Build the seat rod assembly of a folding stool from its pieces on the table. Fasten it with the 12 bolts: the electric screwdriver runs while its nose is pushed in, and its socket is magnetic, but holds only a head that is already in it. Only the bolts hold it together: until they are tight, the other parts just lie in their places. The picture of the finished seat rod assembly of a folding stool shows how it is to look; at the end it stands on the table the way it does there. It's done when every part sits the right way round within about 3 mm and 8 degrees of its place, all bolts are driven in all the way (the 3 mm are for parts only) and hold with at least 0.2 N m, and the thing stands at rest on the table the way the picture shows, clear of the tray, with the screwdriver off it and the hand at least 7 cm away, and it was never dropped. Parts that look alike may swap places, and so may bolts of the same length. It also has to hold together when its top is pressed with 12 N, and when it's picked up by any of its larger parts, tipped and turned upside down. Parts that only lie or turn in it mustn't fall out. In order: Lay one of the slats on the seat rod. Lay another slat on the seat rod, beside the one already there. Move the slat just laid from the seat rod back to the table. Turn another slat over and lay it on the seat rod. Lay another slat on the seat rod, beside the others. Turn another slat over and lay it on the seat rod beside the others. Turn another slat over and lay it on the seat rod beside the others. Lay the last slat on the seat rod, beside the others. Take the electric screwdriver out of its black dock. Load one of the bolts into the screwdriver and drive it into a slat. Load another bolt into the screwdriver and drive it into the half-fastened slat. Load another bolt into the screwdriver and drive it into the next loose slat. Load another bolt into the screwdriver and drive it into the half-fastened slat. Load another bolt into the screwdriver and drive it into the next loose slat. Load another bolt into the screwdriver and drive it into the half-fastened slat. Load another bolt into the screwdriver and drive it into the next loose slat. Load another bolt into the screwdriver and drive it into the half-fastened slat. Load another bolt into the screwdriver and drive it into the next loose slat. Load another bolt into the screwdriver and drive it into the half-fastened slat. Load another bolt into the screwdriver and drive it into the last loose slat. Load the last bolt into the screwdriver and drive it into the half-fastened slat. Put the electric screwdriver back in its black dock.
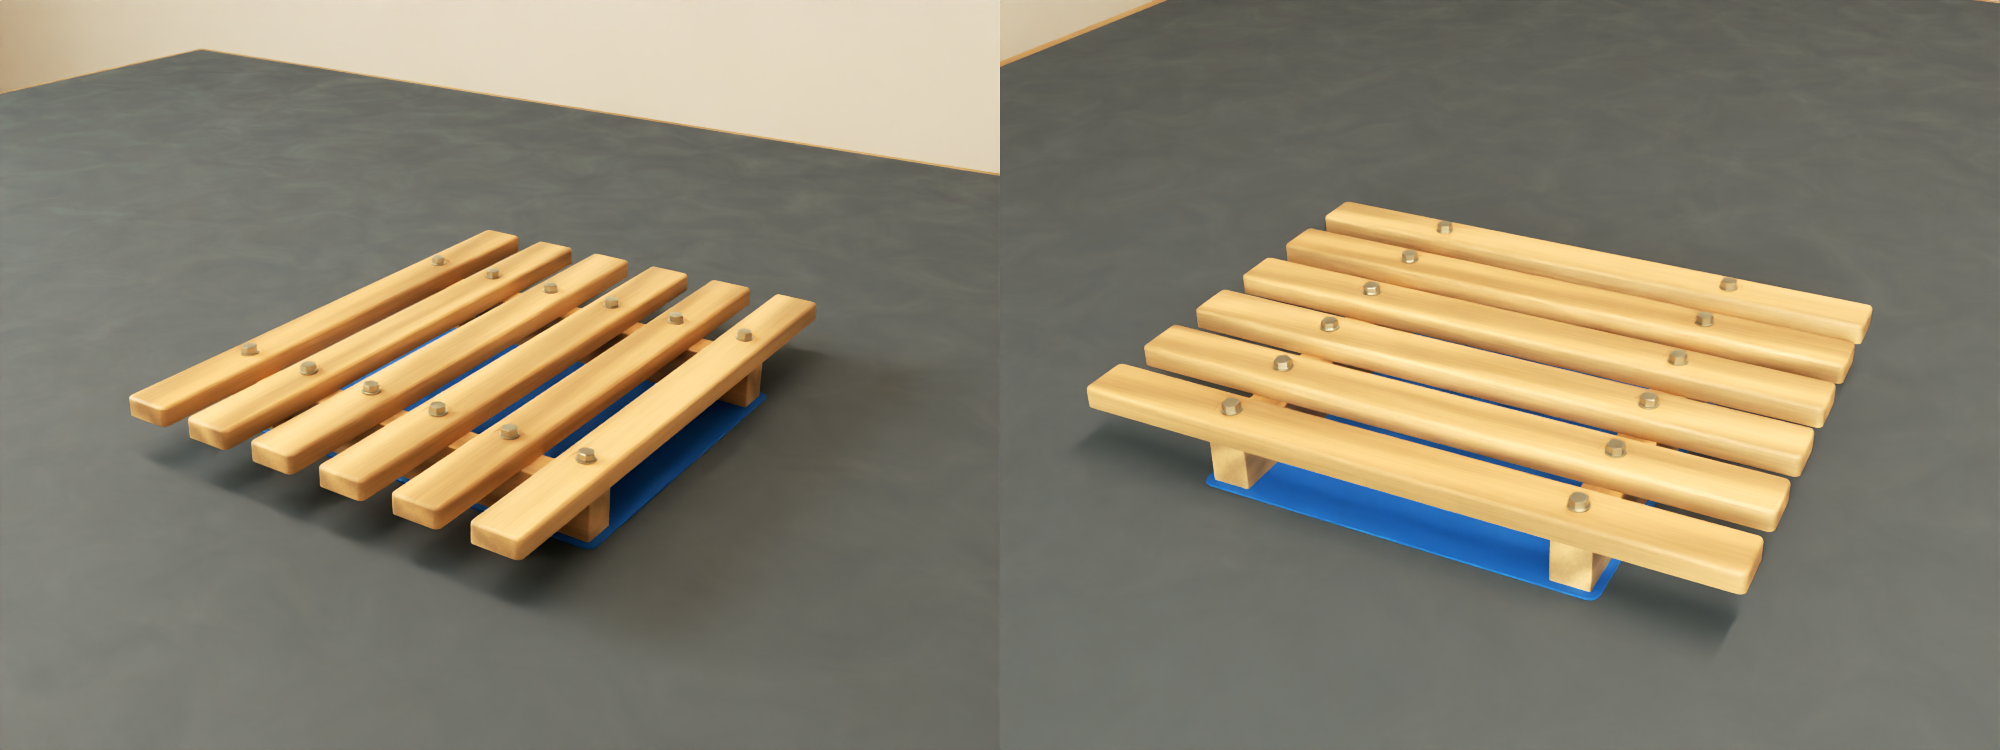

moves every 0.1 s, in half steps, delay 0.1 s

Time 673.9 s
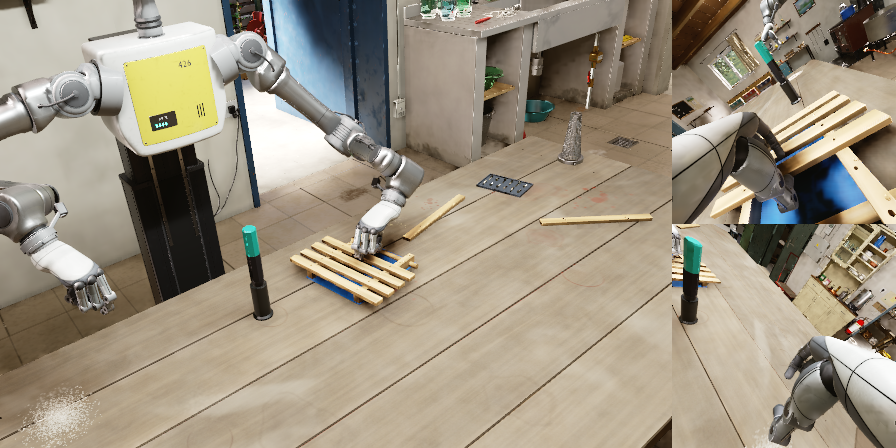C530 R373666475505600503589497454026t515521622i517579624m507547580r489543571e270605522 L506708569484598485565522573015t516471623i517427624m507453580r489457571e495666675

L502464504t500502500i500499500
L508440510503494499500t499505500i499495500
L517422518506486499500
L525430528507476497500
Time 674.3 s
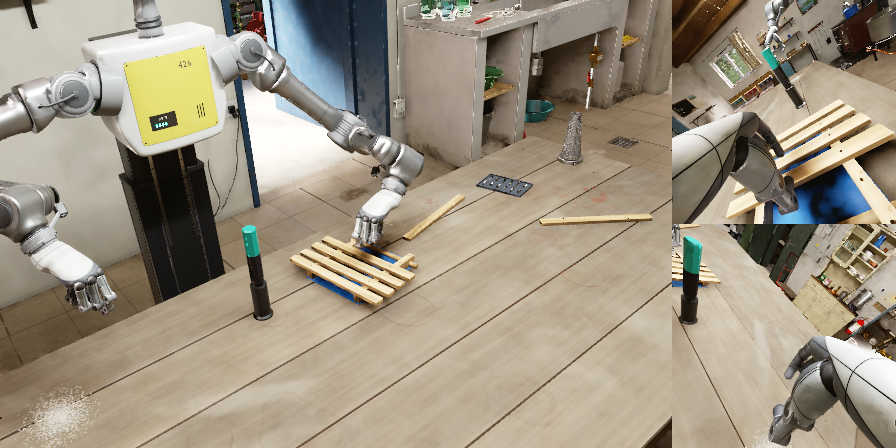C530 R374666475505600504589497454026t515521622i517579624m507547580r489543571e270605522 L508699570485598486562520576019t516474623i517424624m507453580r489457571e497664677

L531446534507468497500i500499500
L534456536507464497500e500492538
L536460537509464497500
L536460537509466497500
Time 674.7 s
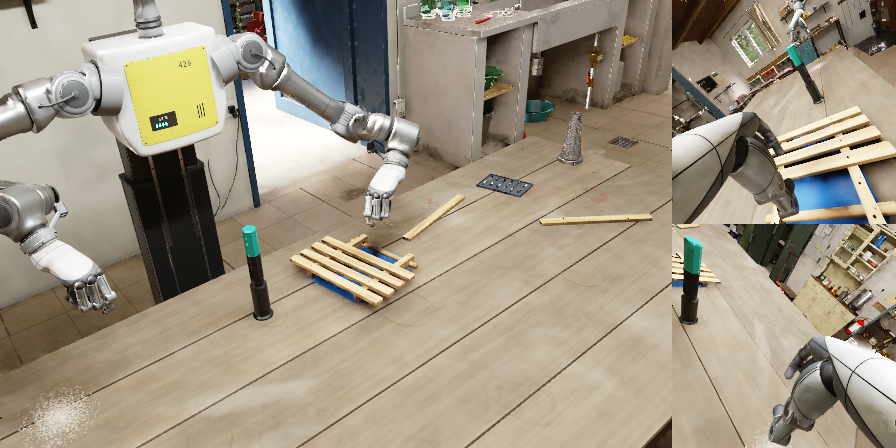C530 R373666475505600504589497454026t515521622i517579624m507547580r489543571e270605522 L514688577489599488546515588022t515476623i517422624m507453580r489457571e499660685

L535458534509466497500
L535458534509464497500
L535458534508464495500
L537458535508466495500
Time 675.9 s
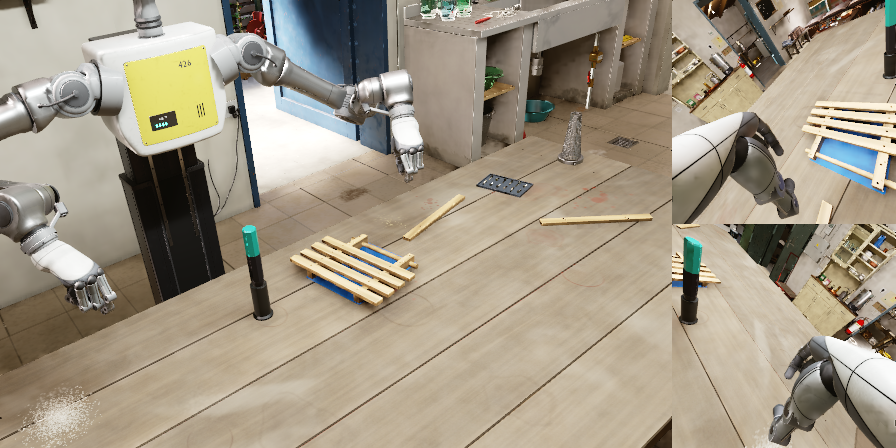C530 R374666475505600503589497454026t515521622i517579624m507547580r489543571e270605522 L535666597499600502483498599022t515476623i517422624m507453580r489457571e502651697

hold
hold
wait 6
B501503500
B502509500
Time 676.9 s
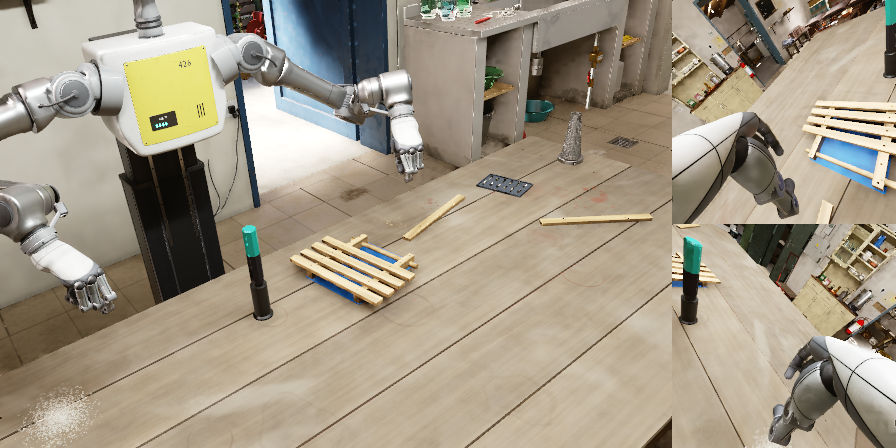C530 R374666475505600503589497454026t515521622i517579624m507547580r489543571e270605522 L535666597500600502483498599022t515476623i517422624m507453580r489457571e502651697

B504517500
B507526500
B509535500
B511543500
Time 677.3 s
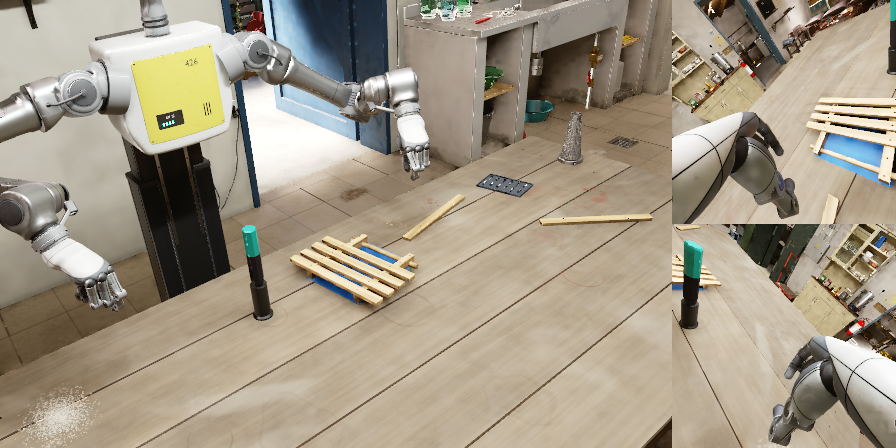C530 R380667478505600504589497454026t515521622i517579624m507547580r489543571e277605525 L541666599500600502483498599022t515476623i517422624m507453580r489457571e509651700

L502500504 B513549501
B515555501
B516560500
B516563500
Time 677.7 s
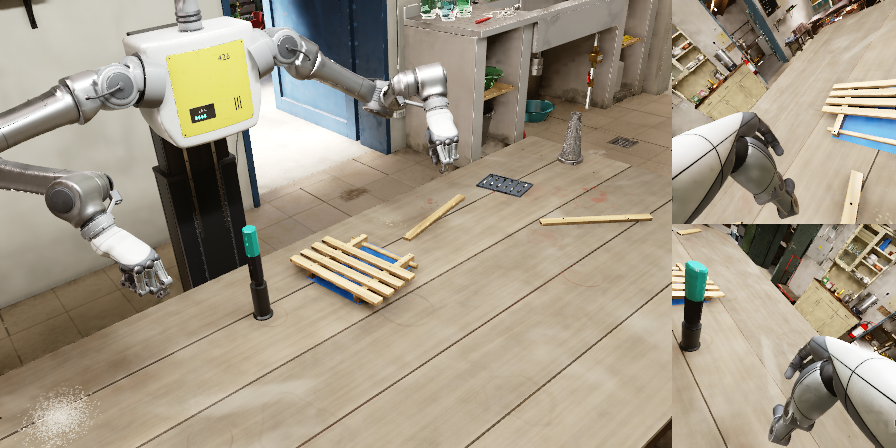C530 R397666485505600503589497454026t515521622i517579624m507547580r489543571e297605533 L558666607500600502483498598022t515476623i517422624m507453580r489457571e528651709

B517565501
B518567501
B517567500
B517566500
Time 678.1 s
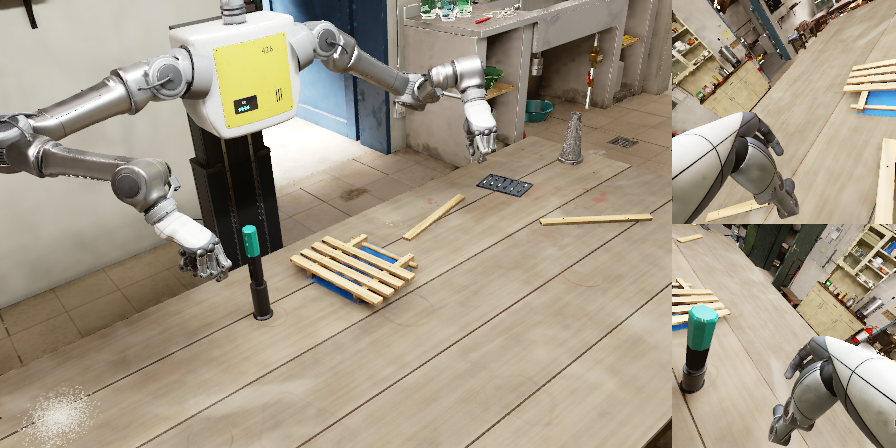C530 R427666498505600503589497454026t515521622i517579624m507547580r489543571e324605544 L588666620500600502483498598022t515476623i517422624m507453580r489457571e555651720

B517564500
B516560500
B514555501
B513549501
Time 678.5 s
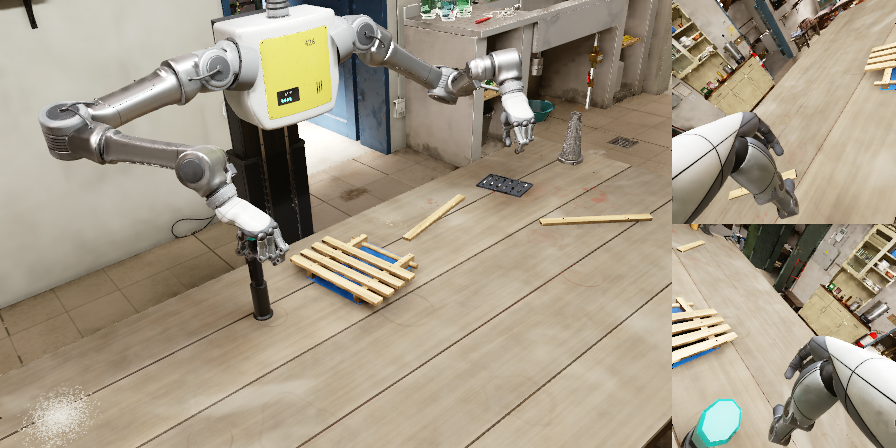C530 R454666509505600503589497454026t515521622i517579624m507547580r489543571e350605556 L615667631500600502483498598022t515476623i517422624m507453580r489457571e582651731

B511542500
B509535500
B507527500
B505518500
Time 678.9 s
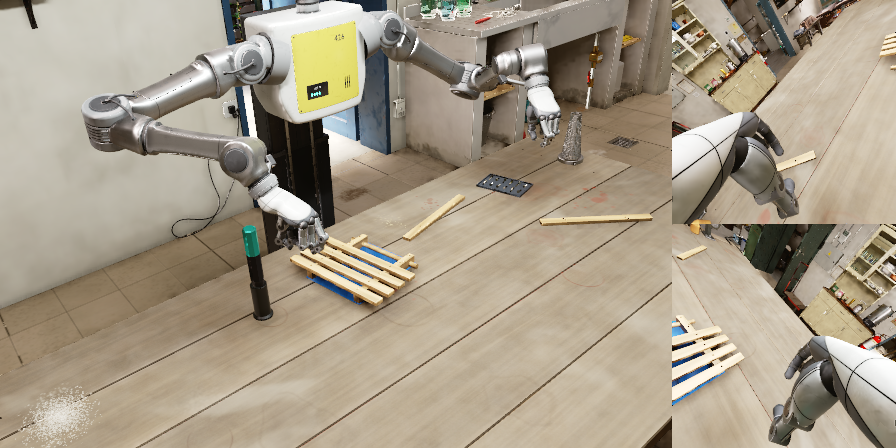C530 R473666517505600503589497454026t515521622i517579624m507547580r489543571e368605563 L633667639500600502483498598022t515476623i517422624m507453580r489457571e600651739

B502509500
hold
hold
hold
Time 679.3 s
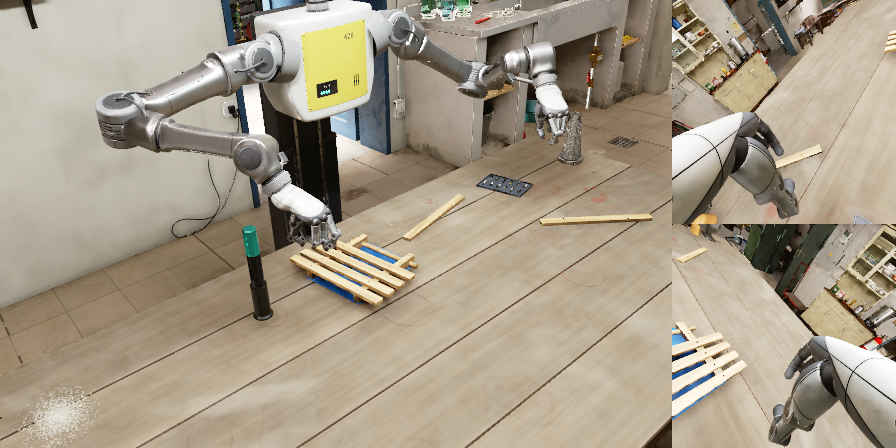C530 R477666519505600503589497454026t515521622i517579624m507547580r489543571e373605565 L638667641500600502483498598022t515476623i517422624m507453580r489457571e605651741

hold
hold
hold
hold
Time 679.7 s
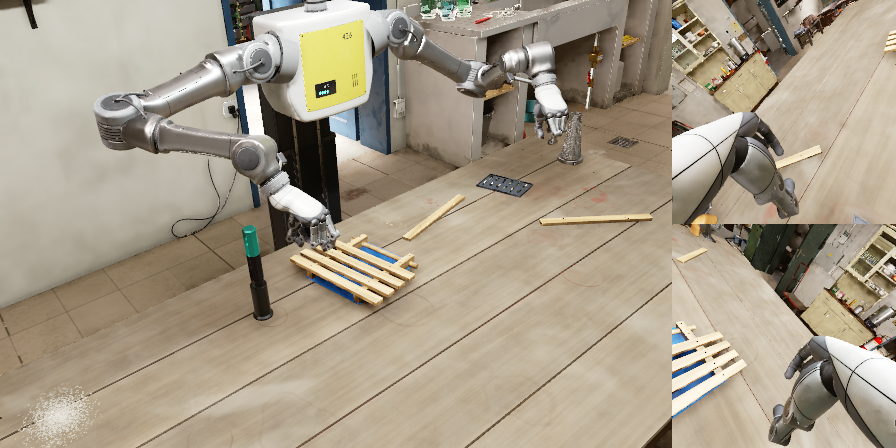C530 R477666519505600503589497454026t515521622i517579624m507547580r489543571e373605565 L638667641500600502483498598022t515476623i517422624m507453580r489457571e604651741

hold
hold
hold
hold
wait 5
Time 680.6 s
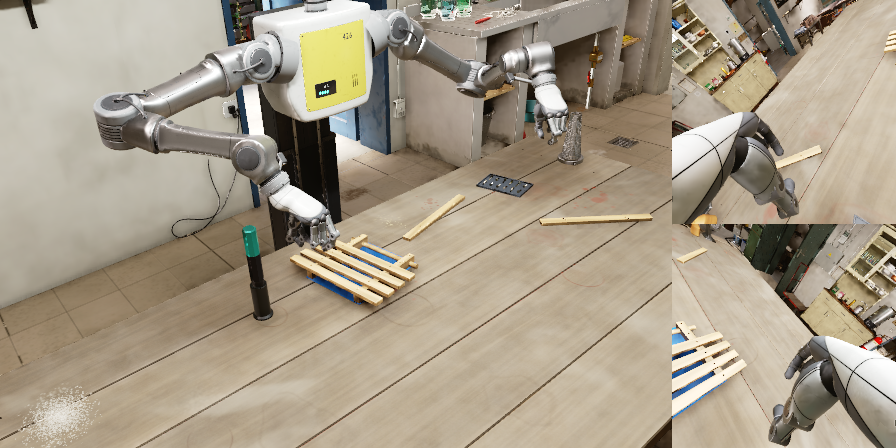C530 R477666519505600503589497454026t515521622i517579624m507547580r489543571e373605565 L638666641500600502483498598022t515476623i517422624m507453580r489457571e604651741

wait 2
L500500500t500499500i500501500
L509506494
L520514484498504499500
L534526472497506501500
L548536462497506501500
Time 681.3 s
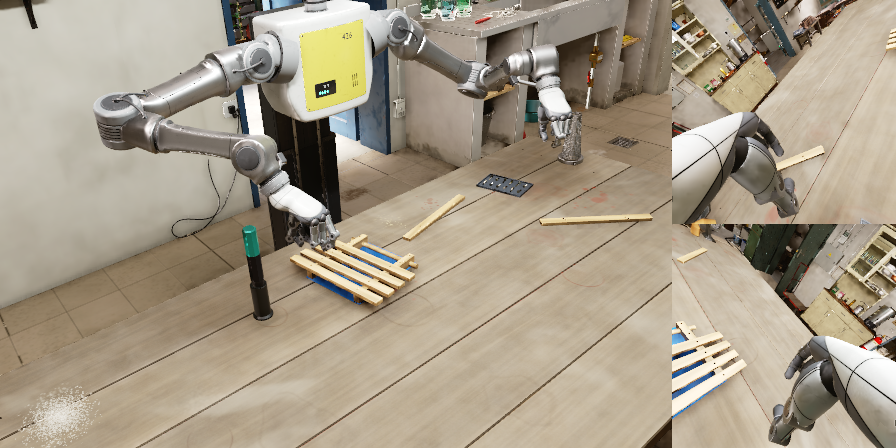C530 R477666519505600503589497454026t515521622i517579624m507547580r489543571e373605565 L641669638500600501485499599021t515475623i517423624m507453580r489457571e605651739

L557544456497508498500
L562548452497508498500
L562550452496508500500
L564550453494508498500
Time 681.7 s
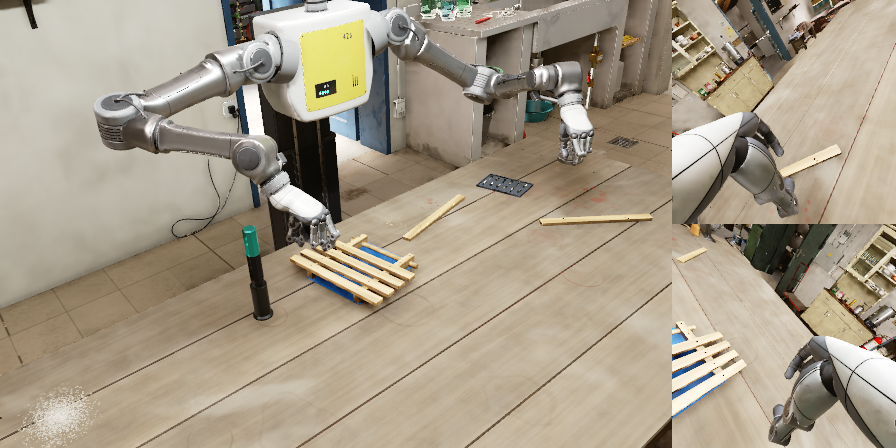C530 R477666518505600503589497454026t515521622i517579624m507547580r489543571e373605565 L654679627499600500490500600021t515475623i517423624m507453580r489457571e608652729

L565550454495508497500
L565548454495508497500
L560552455495508497500
L552554460497506498500
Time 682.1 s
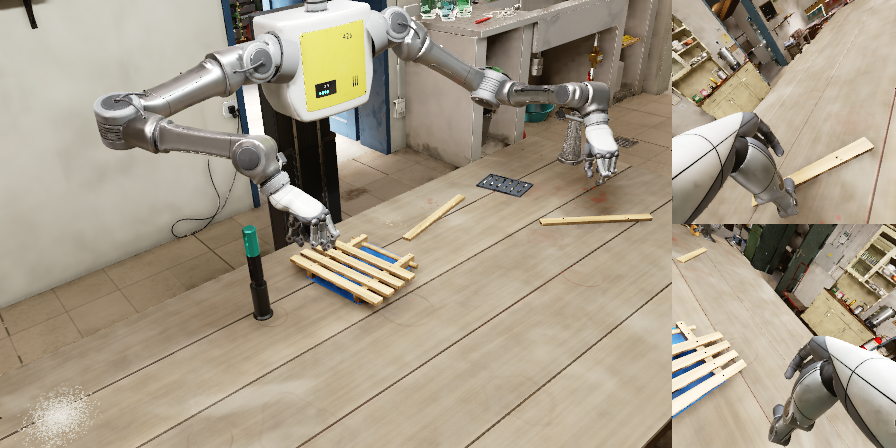C530 R477666519505600503589497454026t515521622i517579624m507547580r489543571e373605565 L666689618499600497496503600021t515475623i517423624m507453580r489457571e611651714

L533554474
L516550489498502496500
L506542499
L500530500
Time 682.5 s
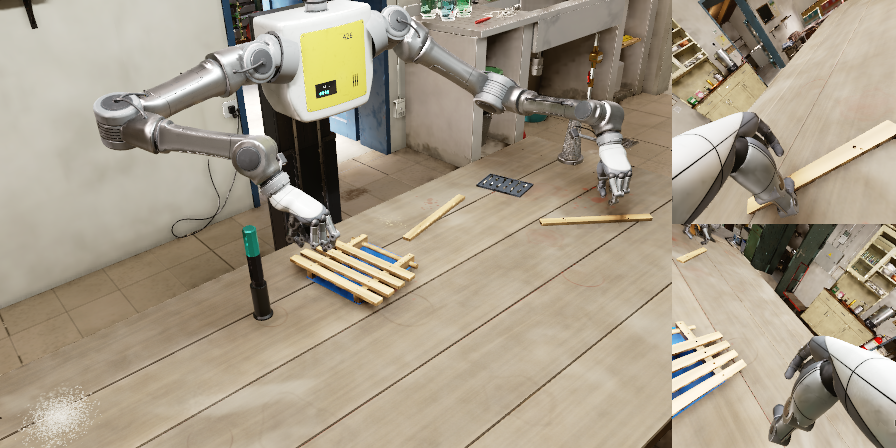C530 R477666518505600503589497454026t515521622i517579624m507547580r489543571e373605565 L674702612500600496500504600021t515475623i517423624m507453580r489457571e612650702

L499516502
hold
hold
hold
hold
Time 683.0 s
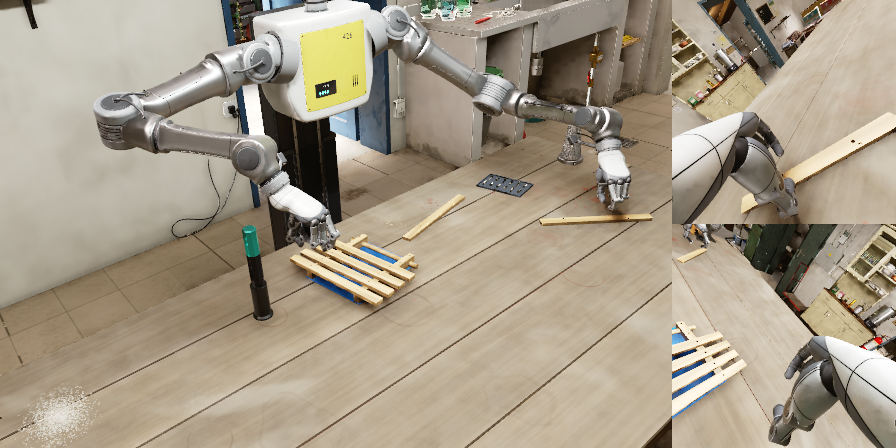C530 R477666518505600503589497454026t515521622i517579624m507547580r489543571e373605565 L674705611501600495500505600021t515475623i517423624m507453580r489457571e611652701

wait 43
L499500502
L499512502
L497526501
L496538500
L496540500502498501500
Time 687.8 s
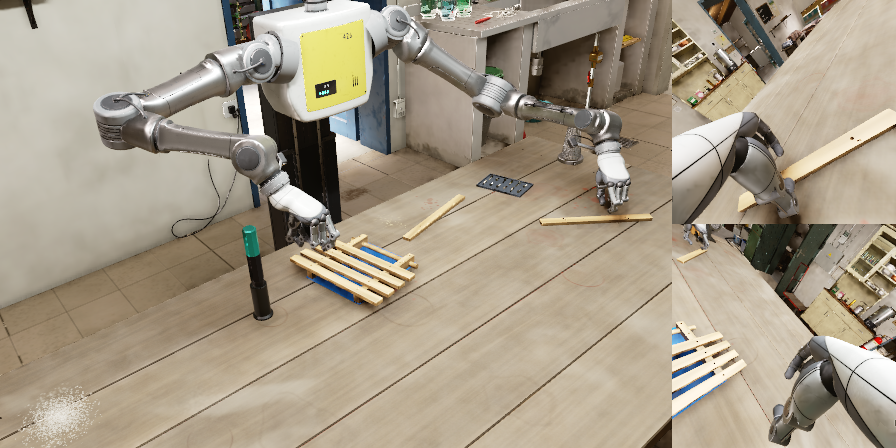C530 R477666519505600503589497454026t515521622i517579624m507547580r489543571e373605565 L674708611500600496500504600021t515475623i517423624m507453580r489457571e610652700

L497532501
L499520502
L499512502
L497506501
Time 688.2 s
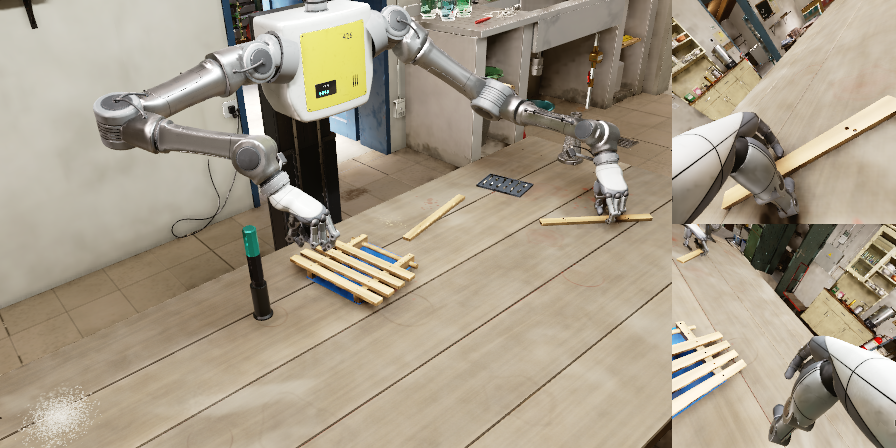C530 R477666518505600503589497454026t515521622i517579624m507547580r489543571e373605565 L674716611500600496499504600021t515475623i517423624m507453580r489457571e609654697

L497506501
hold
hold
Lt500498500i500502500
Lt501495500i501505500
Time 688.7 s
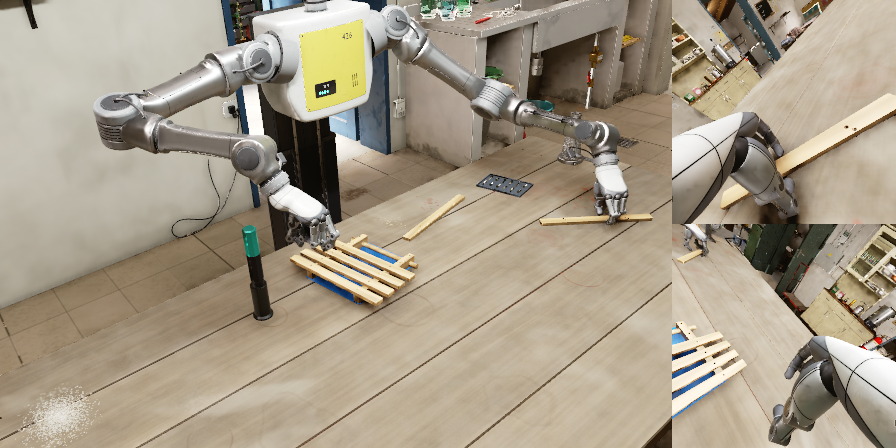C530 R477666519505600503589497454026t515521622i517579624m507547580r489543571e373605565 L674716611500600497499503600022t515476622i517423624m507453580r489457571e609654697

Li501505500
Li501505500
Lt500496501i500505500
Li500505500
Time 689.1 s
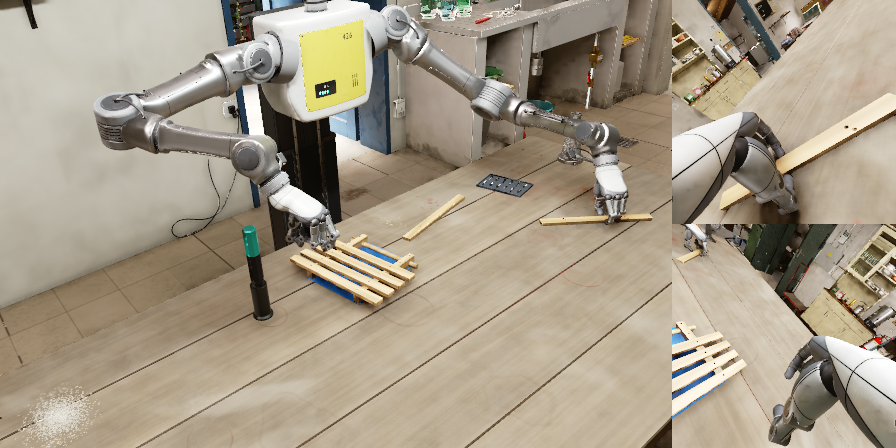C530 R477666518505600503589497454026t515521622i517579624m507547580r489543571e373605565 L674716611500600496499504600015t516472621i518428624m507453580r489457571e609654696

Lt500496501i500505500
Lt501496501i501505500
Lt500499500i500503499
Lt500494498i501507496m500500498r500500498
Lt501489497i502512494m500500496r500500497
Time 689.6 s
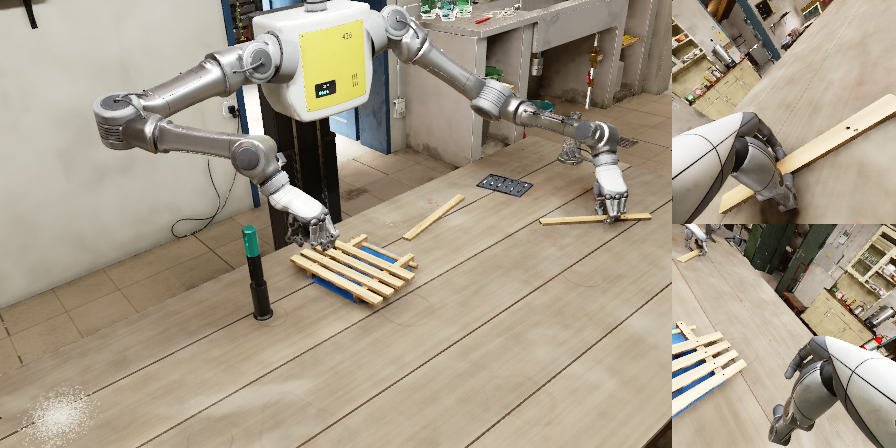C530 R477666519505600503589497454026t515521622i517579624m507547580r489543571e373605565 L674716611500600496499504600011t516470622i518432624m507453580r489457571e609654696

Lt501486496i502513494r500500497
Lt501487497m500500497r500500497
Lt501487497m500500497r500500497
Lt501487497m500500497r500500497
Lt501487497m500500497r500499497
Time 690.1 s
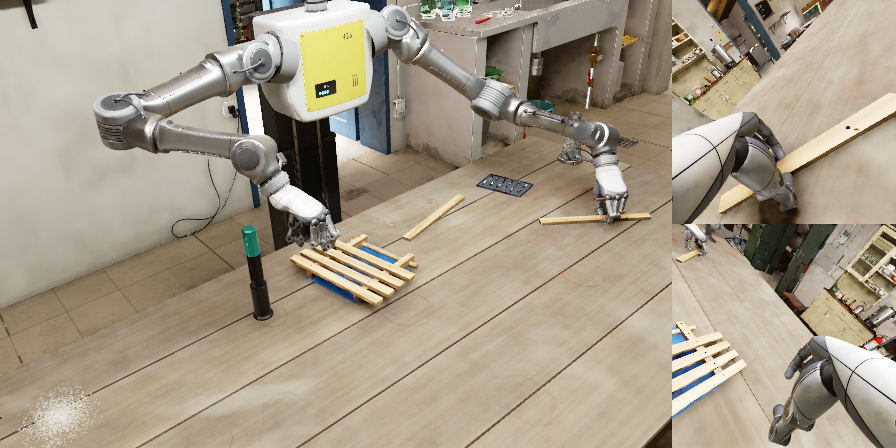C530 R477666519505600503589497454026t515521622i517579624m507547580r489543571e373605565 L674717611500600496499504600010t517469621i518434623m507453576r489457567e609654697

Lt501487497m500500497r500499497
Lt501487497m500500497r500499497
Lt501487497m500500497r500499497
Lt501487497m500500497
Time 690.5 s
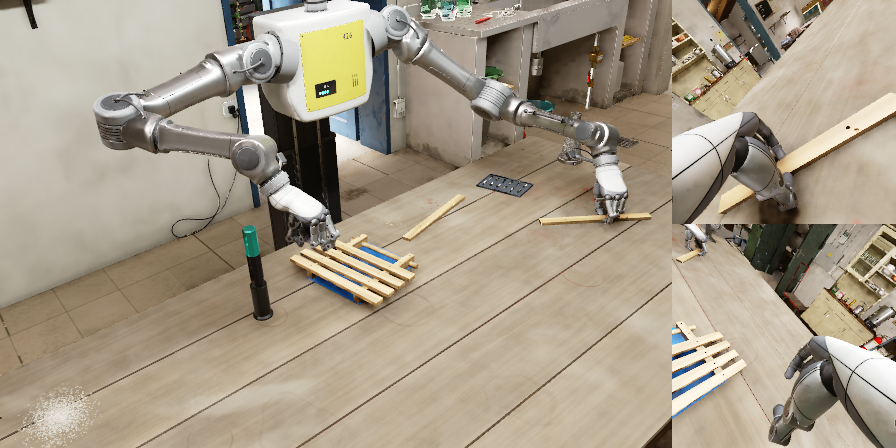C530 R477666519505600503589497454026t515521622i517579624m507547580r489543571e373605565 L674717611500600496499504600010t517469621i518434623m507453571r489455563e609654697

Lt501487497m500499498r500499498
Lt501487497m500499498r500498499
Lt501487497
Lt501487497
Lt501487497
Lt501487497
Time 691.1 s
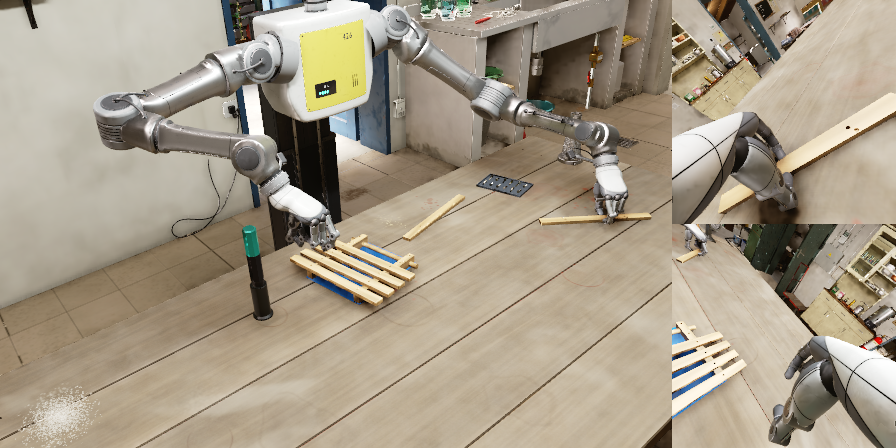C530 R477666519505600503589497454026t515521622i517579624m507547580r489543571e373605565 L674717611500600496499504600010t517469621i518434623m507452567r489453560e609654697

Lt501487497
Lt501487497
Lt501487497
Lt501487497
Lt501487497
Lt501487497
Lt501487497
Lt501487497
Lt501487497
Lt501487497i502511496
Lt501487497
Lt501487497
Lt501487497
Lt501487497
Lt501487497
Lt501487497i502512495
Lt501487497
Lt501487497
Lt501487497
Lt501487497
Lt501487497
Lt501487497
Lt501487497
Lt501487497
R501496503t500501500i500499500 L499500502t501487497
R506488506502500497500 L499488502t501487497
R511476512505498492500t500501500 L497470501t501487496
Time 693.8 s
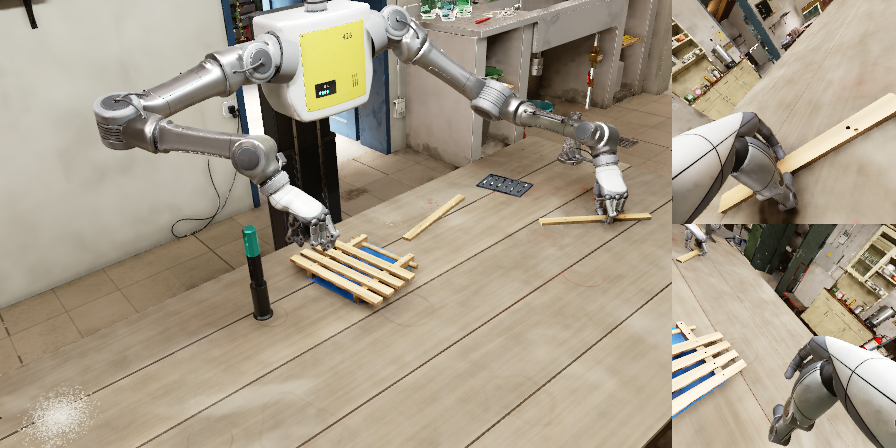C530 R477666519505600503589497454026t515521622i517579624m507547580r489543571e373605565 L674716611500600496499504600010t517469621i518433623m507452567r489453560e609654697

R520456520508498484500 L490442501497500501500t501487496
R528440527512498477500 L479422499494502506500t501487496
R532432532515496474500 L464416493490502512500t501488496
R537432535517496470500 L447422487486502517500t501488496
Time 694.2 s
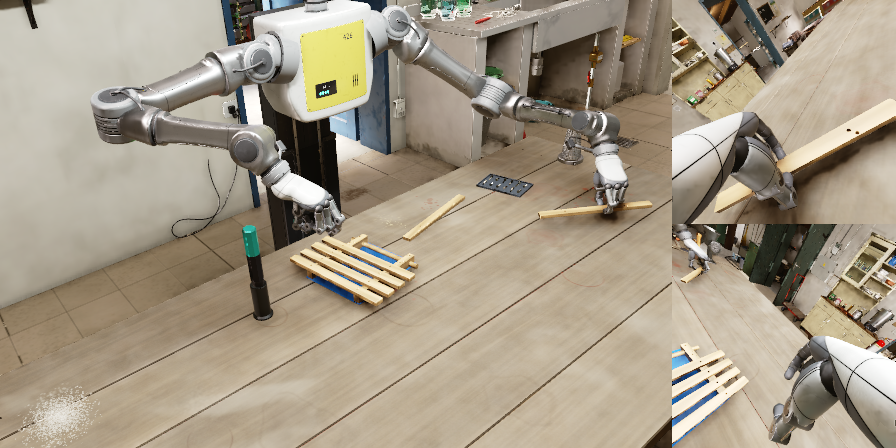C530 R482658522516598510589490455024t515522622i517578624m507547580r489543571e372601566 L672706610499600494499506600010t517468622i518433623m507452567r489453560e610653701

R541440536517496470500 L436428485481502521500t501487496
R542448534517496470500 L433430486480502523500t501488497
R540458533518496469500 L432434484480502523500t501488497
R539468532518496469500 L429436481479502525500t501488497
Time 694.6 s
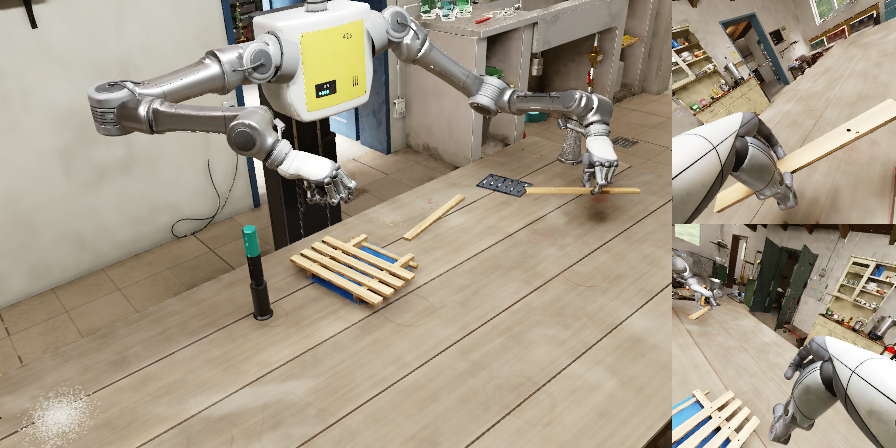C530 R490646529533592520587478456024t515522622i517578624m507547580r489543571e371598566 L660692607487598484499516599010t517468621i518433623m507452567r489453560e609655708

R539476532517496470500 L423442479478502526500t501487496
R538484534517496470500 L419450479477502528500t501487496
R538490534517496470500 L417460478477502528500t501487496
R539496535517496470500 L417470478476502530500t501487496e458544495
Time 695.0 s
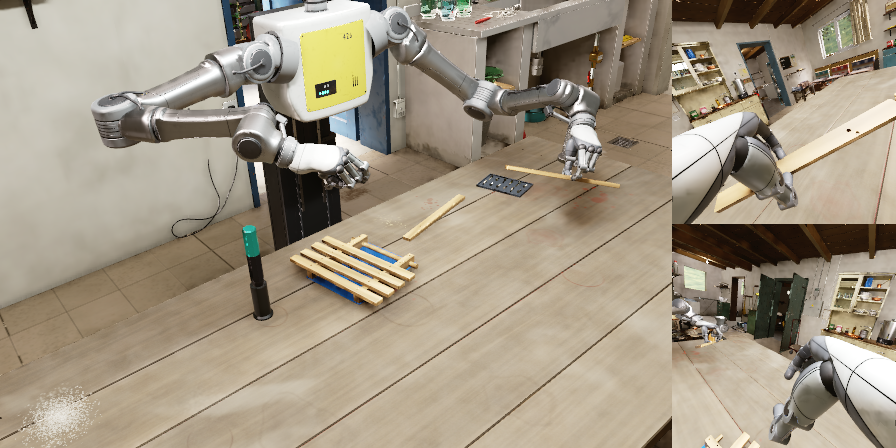C530 R501638537554577534581463455024t515522622i517578624m507547580r489543571e372606566 L641678601468589468495532595010t517468622i518433623m507452567r489453560e604660711

R541500536517496470500 L415480476476502530500t501487496
R541502536515496469500 L414486478477502528500t501487496
R540504538515496469500 L413490480475504527500t501488496
R540508538517496470500 L413492480474504529500t501488496
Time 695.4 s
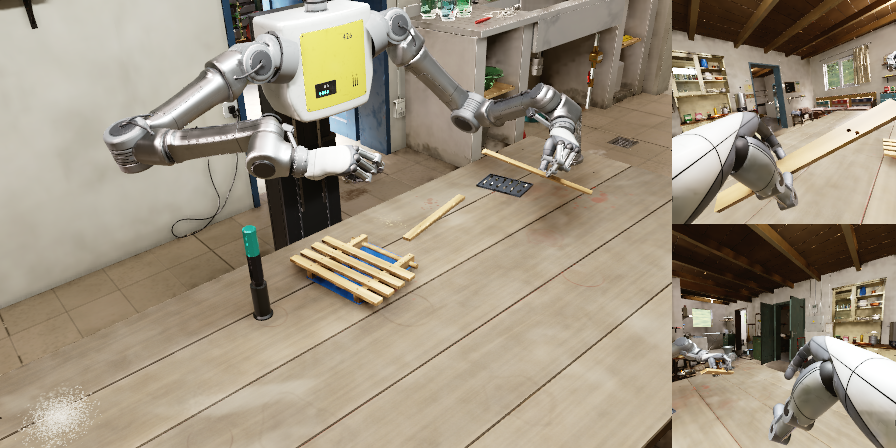C530 R510638545568559544573452452024t515522622i517578624m507547580r489543571e376622567 L622673595451575455488546588010t517468621i518433623m507452567r489453560e595670711

R541512536517496470500 L414492478476502530500t501487496
R542516534517496470500 L415490476477502528500t501488497
R542520534517496470500 L415484476475502527500t501488497
R544522535517496470500 L414482475475502527500t501488496
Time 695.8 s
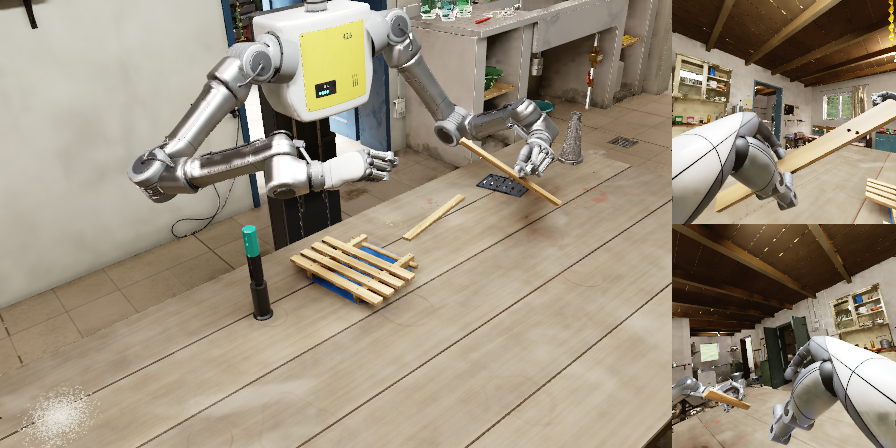C530 R520639553577537552563443448024t515522622i517578624m507547580r489543571e384645572 L603671589437554444479557579010t517468621i518433623m507452567r489453560e581679709

R544526535516496472500 L414480475475502527500t501487496
R543530537516496472500 L415476476477502528500t501487496
R544534538516496472500 L415472476477502528500t501487496e440522483
R548534540516496472500 L415470476475502527500t501488496e456514491
